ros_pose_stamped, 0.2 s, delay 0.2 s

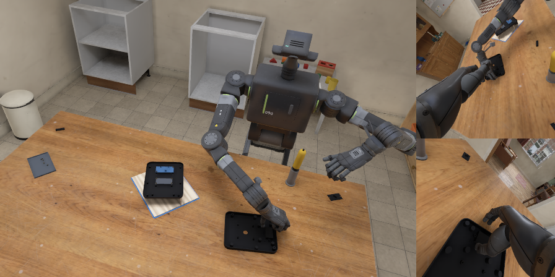R 508 82 40, 0 0 -100, -20 98 0, 58, tips 15 10 124, 24 83 125, 6 83 125, -10 40 66, -22 39 60. L 384 271 292, 0 0 -100, -50 87 0, 0, tips 64 -96 80, 23 -80 105, 5 -84 111, -13 -78 106, -32 -68 91. Base. Camera 1324 -36 1126, -75 -17 -65, -28 96 7
right_pose: {position: {x: 0.5076, y: 0.0819, z: 0.0400}, orientation: {x: -0.103, y: 0.995, z: -0.001, w: 0.001}}
right_gripper: {position: 0.0576}
right_thumb: {thumb_x: 0.0154, thumb_y: 0.0104, thumb_z: 0.1242}
right_index: {index_x: 0.0235, index_y: 0.0830, index_z: 0.1253}
right_middle: {middle_x: 0.0064, middle_y: 0.0831, middle_z: 0.1250}
right_ring: {ring_x: -0.0097, ring_y: 0.0401, ring_z: 0.0657}
right_little: {little_x: -0.0215, little_y: 0.0394, little_z: 0.0596}
left_pose: {position: {x: 0.3837, y: 0.2709, z: 0.2916}, orientation: {x: -0.258, y: 0.966, z: -0.002, w: 0.002}}
left_gripper: {position: 0.0000}
left_thumb: {thumb_x: 0.0644, thumb_y: -0.0956, thumb_z: 0.0797}
left_index: {index_x: 0.0229, index_y: -0.0802, index_z: 0.1048}
left_middle: {middle_x: 0.0050, middle_y: -0.0843, middle_z: 0.1110}
left_ring: {ring_x: -0.0135, ring_y: -0.0781, ring_z: 0.1058}
left_little: {little_x: -0.0321, little_y: -0.0680, little_z: 0.0905}
base: {forward: 0.0000, left: 0.0000, turn_left: 0.000}

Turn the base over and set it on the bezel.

right_pose: {position: {x: 0.5086, y: 0.0808, z: 0.0290}, orientation: {x: -0.103, y: 0.995, z: -0.001, w: 0.002}}
right_gripper: {position: 0.0580}
right_thumb: {thumb_x: 0.0154, thumb_y: 0.0102, thumb_z: 0.1242}
right_index: {index_x: 0.0235, index_y: 0.0832, index_z: 0.1253}
right_middle: {middle_x: 0.0063, middle_y: 0.0832, middle_z: 0.1250}
right_ring: {ring_x: -0.0098, ring_y: 0.0402, ring_z: 0.0659}
right_little: {little_x: -0.0214, little_y: 0.0394, little_z: 0.0597}
left_pose: {position: {x: 0.3836, y: 0.2709, z: 0.2917}, orientation: {x: -0.258, y: 0.966, z: -0.001, w: 0.002}}
left_thumb: {thumb_x: 0.0648, thumb_y: -0.0957, thumb_z: 0.0800}
left_index: {index_x: 0.0227, index_y: -0.0798, index_z: 0.1046}
left_middle: {middle_x: 0.0050, middle_y: -0.0844, middle_z: 0.1111}
left_ring: {ring_x: -0.0135, ring_y: -0.0783, ring_z: 0.1058}
left_little: {little_x: -0.0321, little_y: -0.0681, little_z: 0.0906}
base: {forward: 0.0000, left: 0.0001, turn_left: 0.000}
